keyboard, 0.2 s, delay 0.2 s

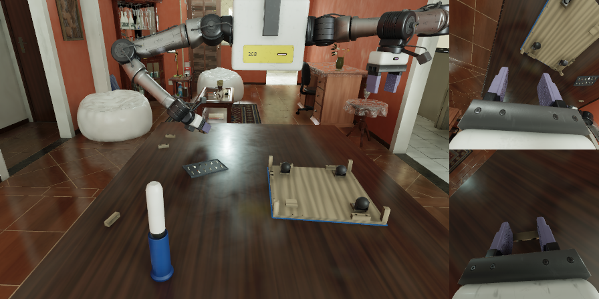R -95 400 1216, 56 61 56, 71 0 -70, 46. L 476 146 835, 0 100 0, -97 0 -24, 55. Base. Camera 466, 0 39 92, 100 -1 0

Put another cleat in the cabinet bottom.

R> d29 r1 s31 k5 j5 x10
